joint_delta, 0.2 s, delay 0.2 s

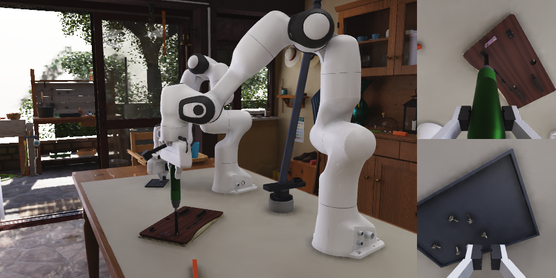R joints -101 23 39 155 -67 16 -121, 299 -621 31, 1 0 -100, -85 -53 0, 9. L joints 17 2 17 135 -2 43 36, 482 79 221, 2 0 -100, 1 -100 0, 33. Camera 863 1145 487, -42 -90 -14, -90 43 -1

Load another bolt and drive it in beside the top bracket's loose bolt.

R480506516500484508342501 L500500500500501500499467
